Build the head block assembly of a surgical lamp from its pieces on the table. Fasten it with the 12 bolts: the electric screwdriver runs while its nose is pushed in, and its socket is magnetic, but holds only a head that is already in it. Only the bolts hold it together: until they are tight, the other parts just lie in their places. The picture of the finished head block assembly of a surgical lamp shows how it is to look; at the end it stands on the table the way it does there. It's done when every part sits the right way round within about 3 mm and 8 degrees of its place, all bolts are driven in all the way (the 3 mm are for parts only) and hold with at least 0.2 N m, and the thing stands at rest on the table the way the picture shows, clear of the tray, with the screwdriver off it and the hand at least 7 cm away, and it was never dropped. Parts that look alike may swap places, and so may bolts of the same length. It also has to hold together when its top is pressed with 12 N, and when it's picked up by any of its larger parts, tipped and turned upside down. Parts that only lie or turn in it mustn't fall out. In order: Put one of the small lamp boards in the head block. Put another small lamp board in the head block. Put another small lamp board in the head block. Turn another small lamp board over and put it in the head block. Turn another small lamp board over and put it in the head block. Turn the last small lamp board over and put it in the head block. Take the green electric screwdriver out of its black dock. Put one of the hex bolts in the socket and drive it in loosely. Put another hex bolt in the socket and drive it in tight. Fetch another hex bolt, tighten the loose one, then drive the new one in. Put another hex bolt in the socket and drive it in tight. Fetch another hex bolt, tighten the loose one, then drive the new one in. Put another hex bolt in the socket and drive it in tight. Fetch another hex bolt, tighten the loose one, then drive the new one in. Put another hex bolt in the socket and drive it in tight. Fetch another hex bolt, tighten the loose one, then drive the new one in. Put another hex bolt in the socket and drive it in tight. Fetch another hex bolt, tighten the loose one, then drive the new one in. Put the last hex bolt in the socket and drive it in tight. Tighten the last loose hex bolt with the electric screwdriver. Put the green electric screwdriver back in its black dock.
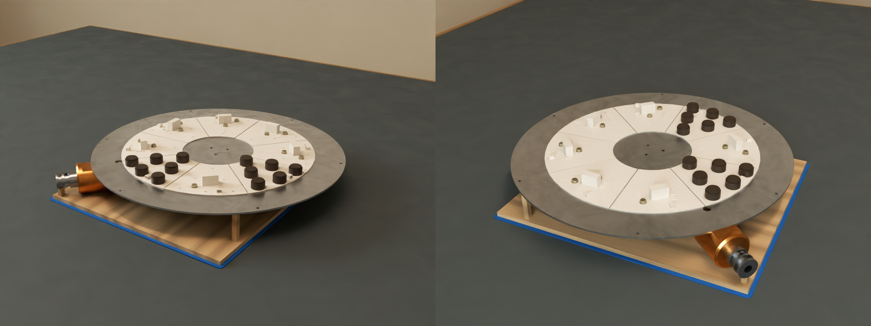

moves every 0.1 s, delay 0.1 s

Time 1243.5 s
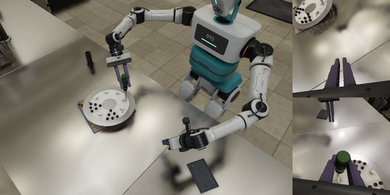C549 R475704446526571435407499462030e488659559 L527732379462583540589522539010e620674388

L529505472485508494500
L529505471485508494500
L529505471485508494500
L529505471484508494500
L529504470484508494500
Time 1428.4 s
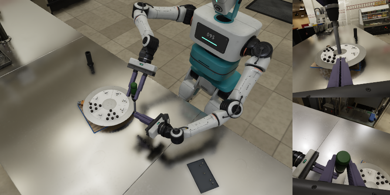C549 R484684412467571437411500546030e493637529 L487724418426523563565500576002e605695407

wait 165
R500500500500502500500
R499502500500508500500e504494491
R498504501500515500500
R498505502500518500500 L500499500
R498505502500516500500
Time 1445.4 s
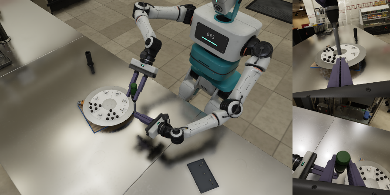C549 R484685412460571442417500556030e494636526 L487724418426523563565500576002e605695407

R499503501500509500500
R500501501
R500501501
R501501501
hold
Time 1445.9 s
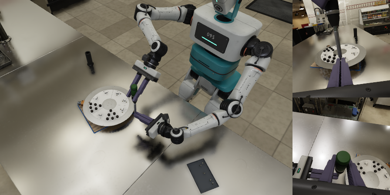C549 R483687413452571448427500568030e496636521 L487724418426523563565500576002e605695407

R500501501
hold
R500501500500499500500
R502501499500494500500 L500499500
R503501498500489500500
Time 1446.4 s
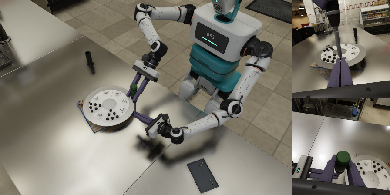C549 R483687413452570448426500568030e496636521 L487724418426524563565500576002e605695407

R503500498500486500500
R502500498500486500500
R502500498500487500500
R503499499500487499500
R503499499500486499500
